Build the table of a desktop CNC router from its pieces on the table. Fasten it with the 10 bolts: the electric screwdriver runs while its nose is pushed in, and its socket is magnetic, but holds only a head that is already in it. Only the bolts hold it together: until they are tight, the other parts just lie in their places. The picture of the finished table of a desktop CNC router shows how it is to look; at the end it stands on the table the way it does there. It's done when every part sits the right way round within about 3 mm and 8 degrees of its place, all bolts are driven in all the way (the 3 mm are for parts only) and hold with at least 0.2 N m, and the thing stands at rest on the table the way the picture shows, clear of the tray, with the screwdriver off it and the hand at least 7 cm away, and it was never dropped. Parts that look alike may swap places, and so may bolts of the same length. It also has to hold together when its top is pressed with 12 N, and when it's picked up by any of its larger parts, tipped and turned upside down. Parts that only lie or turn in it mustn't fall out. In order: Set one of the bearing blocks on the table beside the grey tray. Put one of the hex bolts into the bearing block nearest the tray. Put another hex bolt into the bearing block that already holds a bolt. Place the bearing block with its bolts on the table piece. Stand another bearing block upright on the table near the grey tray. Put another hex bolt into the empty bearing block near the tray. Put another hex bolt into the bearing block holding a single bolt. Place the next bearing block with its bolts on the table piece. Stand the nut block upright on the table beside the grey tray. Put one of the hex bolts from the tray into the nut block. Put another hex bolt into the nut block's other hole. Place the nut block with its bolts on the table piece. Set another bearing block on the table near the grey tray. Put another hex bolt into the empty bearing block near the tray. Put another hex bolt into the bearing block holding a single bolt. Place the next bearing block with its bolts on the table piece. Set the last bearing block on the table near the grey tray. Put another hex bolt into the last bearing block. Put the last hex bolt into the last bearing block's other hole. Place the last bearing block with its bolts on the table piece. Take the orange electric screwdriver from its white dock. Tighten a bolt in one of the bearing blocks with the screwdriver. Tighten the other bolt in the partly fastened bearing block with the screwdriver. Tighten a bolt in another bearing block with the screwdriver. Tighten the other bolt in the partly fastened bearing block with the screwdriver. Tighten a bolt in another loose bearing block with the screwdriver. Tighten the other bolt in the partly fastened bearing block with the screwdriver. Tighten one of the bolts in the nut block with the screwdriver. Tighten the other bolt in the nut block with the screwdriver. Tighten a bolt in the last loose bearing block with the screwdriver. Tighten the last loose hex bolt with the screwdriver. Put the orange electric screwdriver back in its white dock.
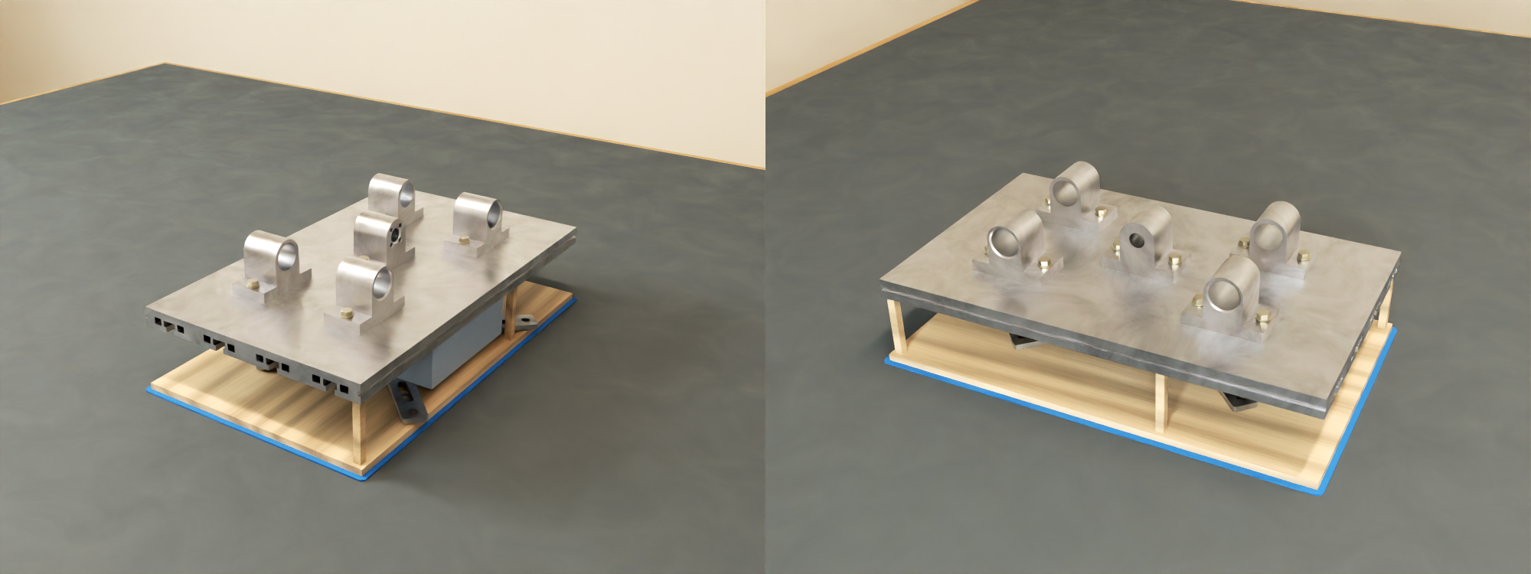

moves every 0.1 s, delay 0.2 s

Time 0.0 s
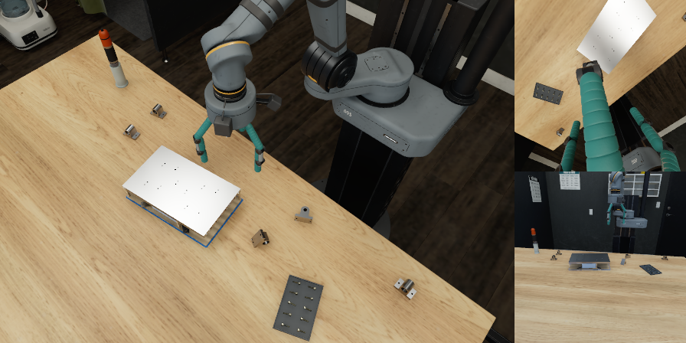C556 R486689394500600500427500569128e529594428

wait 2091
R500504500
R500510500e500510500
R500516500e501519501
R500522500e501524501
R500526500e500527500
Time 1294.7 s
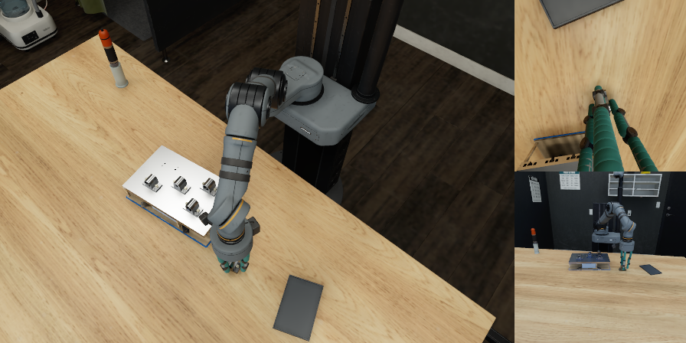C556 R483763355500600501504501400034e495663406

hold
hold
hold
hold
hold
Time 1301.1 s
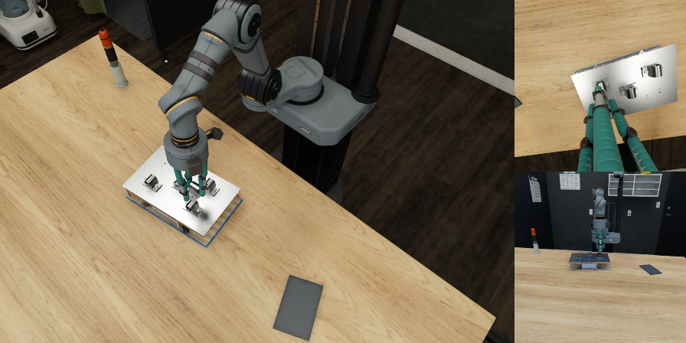C556 R454730396496600491403498526034e489638450

R481500528500533498500
R481501528500534498500
R480502529500534498500
R480502529500533498500
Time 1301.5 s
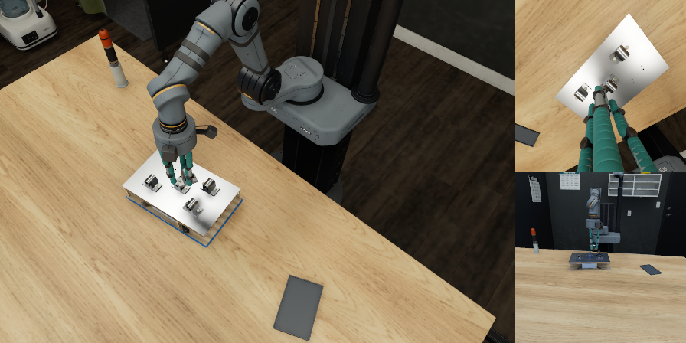C556 R446731409495600493429502570034e487637455

R479503531500533499500
R478506532501533498500
R478513530502531496500
R480520526503527495500
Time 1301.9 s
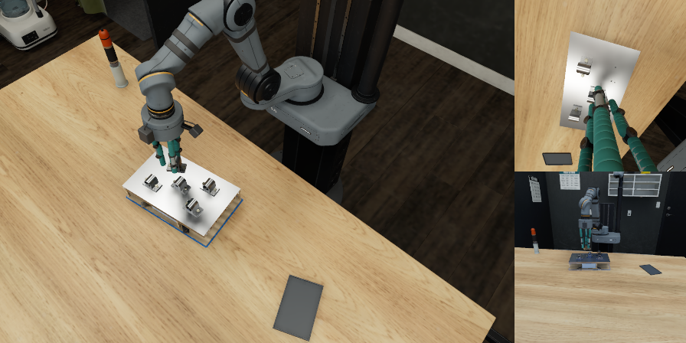C556 R437732422495600495473504596034e484637459

R488522515502516497500
R496519505501506500500
R500512500
R500506499
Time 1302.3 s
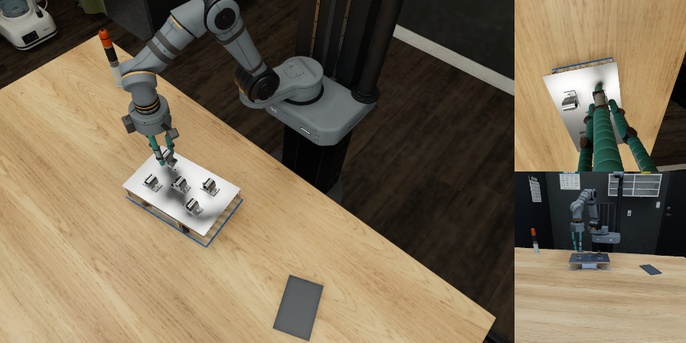C556 R430741431500600499506501600034e476640458

hold
hold
hold
hold
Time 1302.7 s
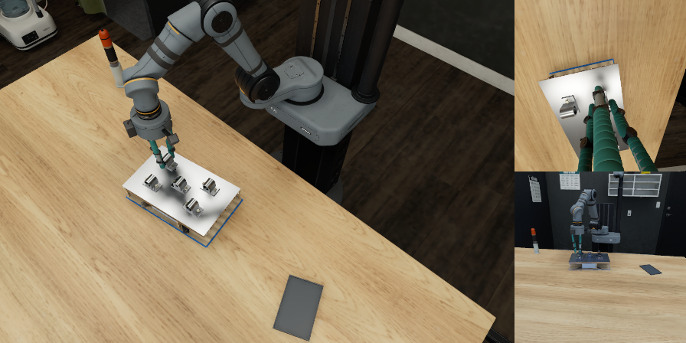C556 R430743431499600499506501600034e475640457

hold
hold
hold
hold
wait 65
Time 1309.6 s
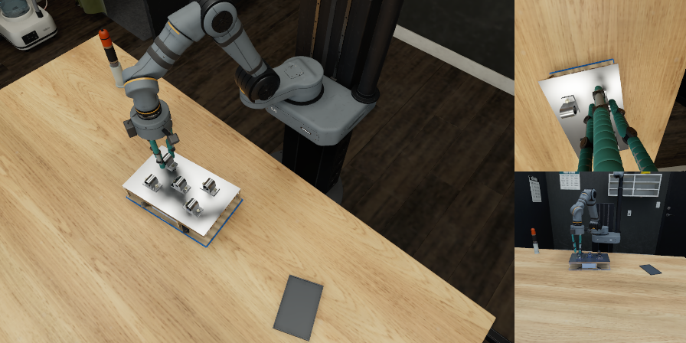C556 R430743431499600499506501600034e475640457

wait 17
R501500500
R502501501
R502502501500501499500
R502503501
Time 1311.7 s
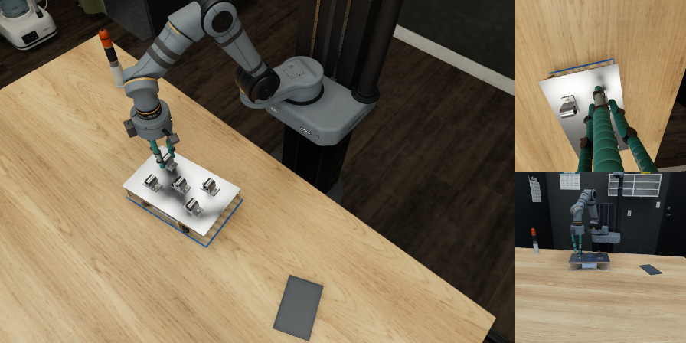C556 R431743431499600499506501600034e476640457

R500504501
R500504500
R500504500
R500503500
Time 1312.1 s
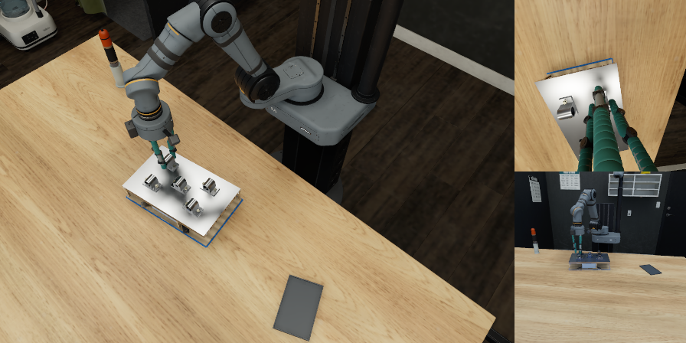C556 R431745432500600499507501600034e475640457

R500502500
R500502500
hold
R500502500
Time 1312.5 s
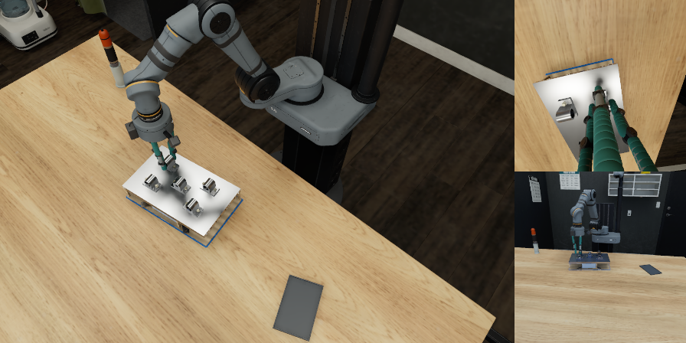C556 R431746432500600499507501600034e474641457

R500502500
R500502500
R500500500
hold
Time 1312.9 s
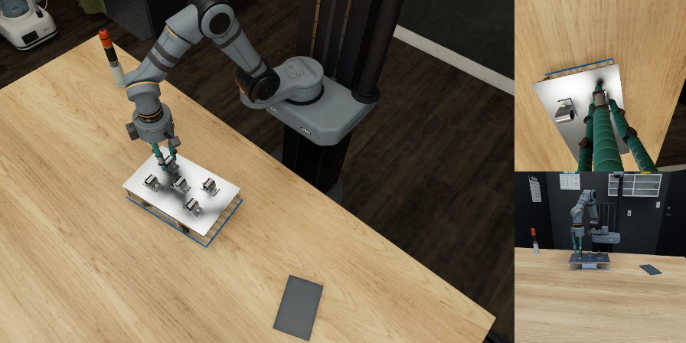C556 R431747431500600499507501600034e474641457

hold
hold
hold
hold
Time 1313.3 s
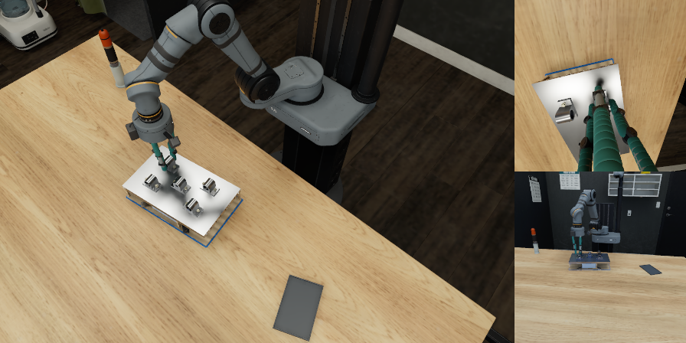C556 R431747431500600499507501600034e474641457

hold
hold
hold
hold
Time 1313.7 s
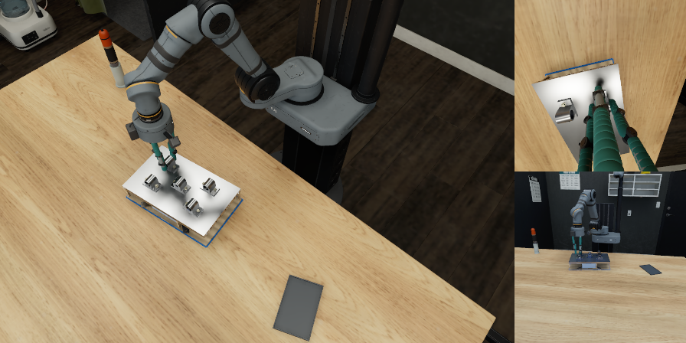C556 R431747431500600499507501600034e474641457

hold
hold
hold
hold
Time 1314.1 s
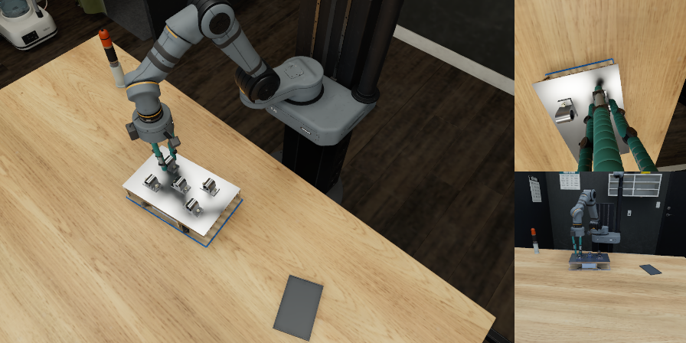C556 R431747431500600499507501600034e474641457

hold
hold
hold
hold
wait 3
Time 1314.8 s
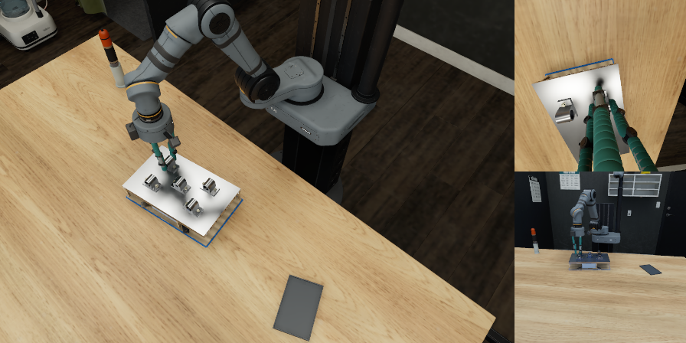C556 R431747431500600499507501600034e474641457

hold
hold
hold
hold
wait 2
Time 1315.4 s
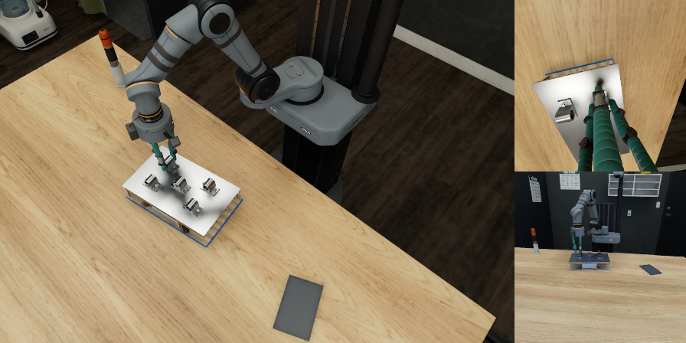C556 R431747431500600499507501600034e474641457

hold
hold
hold
hold
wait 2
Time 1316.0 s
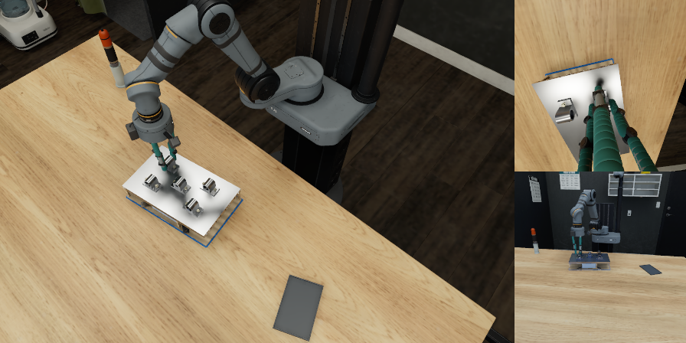C556 R431747431500600499507501600034e474641457

hold
hold
hold
hold
hold
